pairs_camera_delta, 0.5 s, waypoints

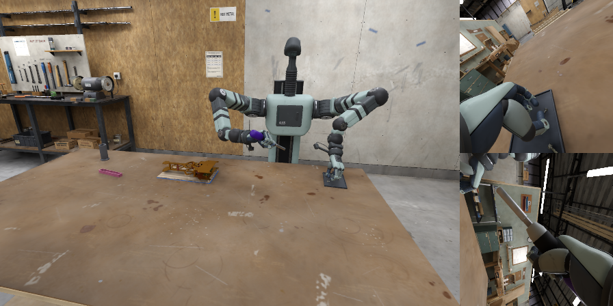R 169 -21 1029, 38 68 -62, 68 -66 -31, 0, tips 30 54 86, 17 30 59, 5 29 59, -8 26 55. L 463 124 1154, -25 93 26, -11 -29 95, 5, tips 15 -26 90, 15 -52 91, 5 -36 62, -9 -34 55. Base. Camera 526, 0 -94 -34

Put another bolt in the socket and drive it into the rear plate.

R: position x=+0 y=-1 z=+0 rotation rx=+0.2 ry=-0.1 rz=+0.1 thumb thumb_x=-1 thumb_y=+1 thumb_z=-1 index index_x=+2 index_y=+8 index_z=-12 middle middle_x=+0 middle_y=+8 middle_z=-11 ring ring_x=+0 ring_y=+9 ring_z=-12 | L: position x=-3 y=+9 z=+4 rotation rx=+0.0 ry=-0.2 rz=-0.1 grip=+1 thumb thumb_x=+0 thumb_y=+0 thumb_z=+0 index index_x=+0 index_y=+0 index_z=+0 middle middle_x=+0 middle_y=+0 middle_z=+0 ring ring_x=+0 ring_y=+0 ring_z=+0 | base forward=+0 left=+0 turn_left=+0.0
